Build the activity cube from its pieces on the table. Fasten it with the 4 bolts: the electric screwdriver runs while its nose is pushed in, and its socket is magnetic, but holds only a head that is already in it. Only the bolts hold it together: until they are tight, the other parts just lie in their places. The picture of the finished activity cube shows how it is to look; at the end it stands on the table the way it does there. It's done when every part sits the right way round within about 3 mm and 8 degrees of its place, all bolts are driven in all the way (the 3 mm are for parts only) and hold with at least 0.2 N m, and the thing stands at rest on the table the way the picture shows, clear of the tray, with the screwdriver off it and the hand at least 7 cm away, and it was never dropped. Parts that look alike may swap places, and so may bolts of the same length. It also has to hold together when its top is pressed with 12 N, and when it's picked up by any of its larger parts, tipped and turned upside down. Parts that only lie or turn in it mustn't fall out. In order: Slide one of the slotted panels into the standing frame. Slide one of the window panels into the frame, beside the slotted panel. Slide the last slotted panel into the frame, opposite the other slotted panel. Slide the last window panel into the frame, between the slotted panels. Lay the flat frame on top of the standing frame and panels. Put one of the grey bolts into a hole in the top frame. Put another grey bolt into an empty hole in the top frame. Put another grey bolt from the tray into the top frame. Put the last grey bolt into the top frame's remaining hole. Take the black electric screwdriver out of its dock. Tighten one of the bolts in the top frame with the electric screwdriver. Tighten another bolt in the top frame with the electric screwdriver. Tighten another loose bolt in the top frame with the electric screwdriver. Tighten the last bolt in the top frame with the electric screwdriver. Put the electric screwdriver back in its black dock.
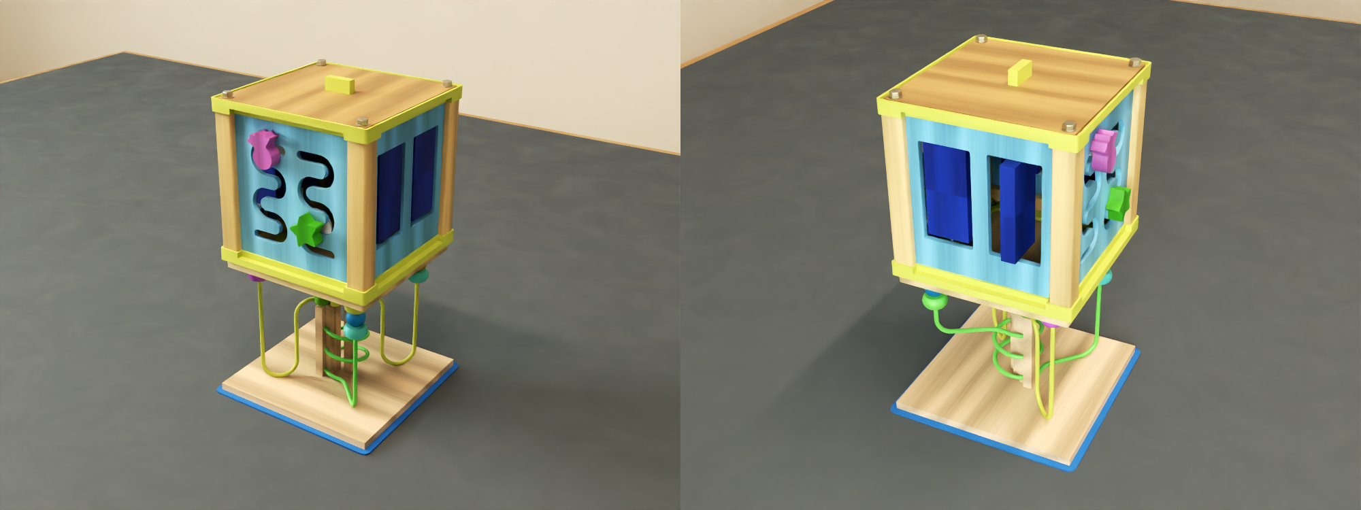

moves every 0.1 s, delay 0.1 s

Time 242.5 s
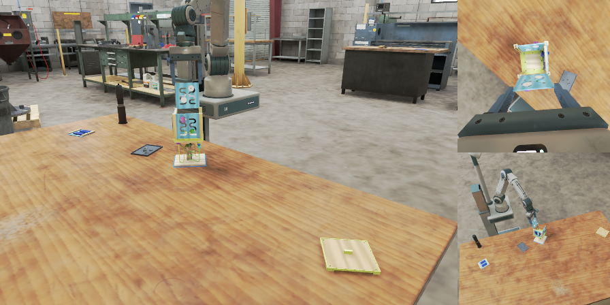C520 R463550558502599486400501491084e493460644

R502501491511500501500
R501502493508500501500
hold
hold
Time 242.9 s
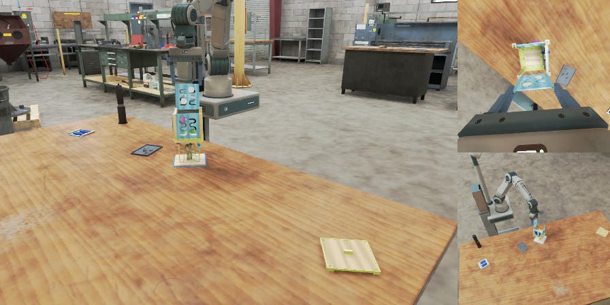C520 R464550555500600500400500491084e495466634

hold
hold
R500500500500500499500
hold
hold
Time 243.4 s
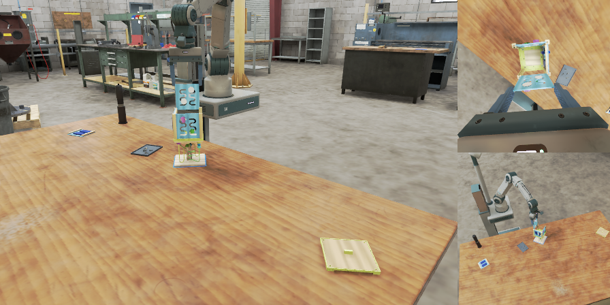C520 R464550555500600500400500491084e495466633

hold
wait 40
R501502500
R500508500e504503496
R500516500
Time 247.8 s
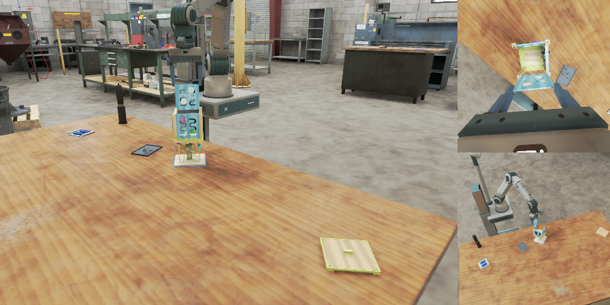C520 R463552555501600500400501491084e496467633

R500522500
R500525500
R500526500
R500528500
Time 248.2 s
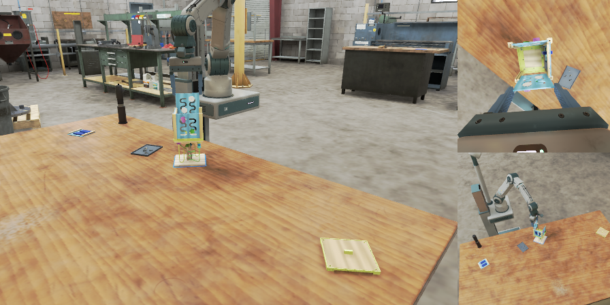C520 R463560555501600500400501491084e496469630

R500525501
R500520501
R500512500
R500507500
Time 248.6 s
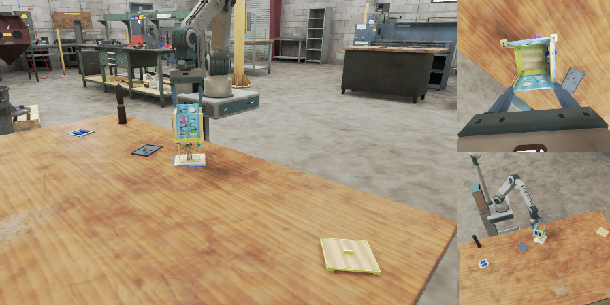C520 R463569555501600500400501491084e496471627

hold
hold
R500501500
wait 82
R500501500500500500514
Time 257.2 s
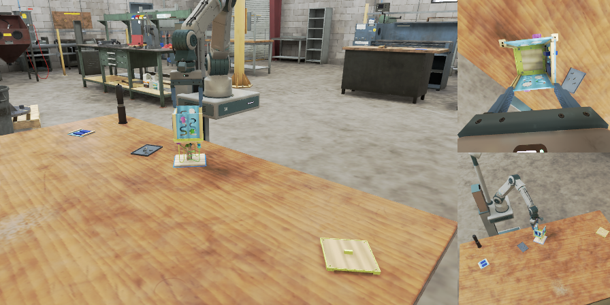C520 R463570555501600500400501491084e496472626

R500501500500500500512
hold
hold
R500499500
R500495500
